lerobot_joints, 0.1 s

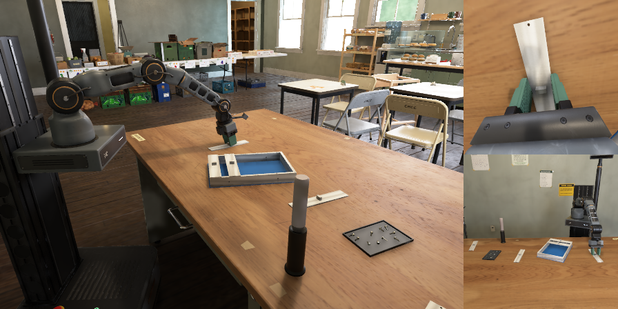R joints -28 73 54 1 40 -3, 632 303 22, 21 12 -97, 50 -87 0, 36. Torso joints 510. Base. Camera 612 -1064 514, 2 93 -38, 100 -3 -2
{"j1.pos": -27.6, "j2.pos": 72.6, "j3.pos": 53.6, "j4.pos": 1.3, "j5.pos": 40.0, "j6.pos": -2.8, "grip.pos": 38, "t1.pos": 510.1, "forward.pos": 0.0, "left.pos": 0.0, "turn_left.pos": 0.0}

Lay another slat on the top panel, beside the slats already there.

{"j1.pos": -27.8, "j2.pos": 72.6, "j3.pos": 53.5, "j4.pos": 1.3, "j5.pos": 40.0, "j6.pos": -2.6, "grip.pos": 0, "t1.pos": 510.1, "forward.pos": 0.0, "left.pos": 0.0, "turn_left.pos": 0.0}
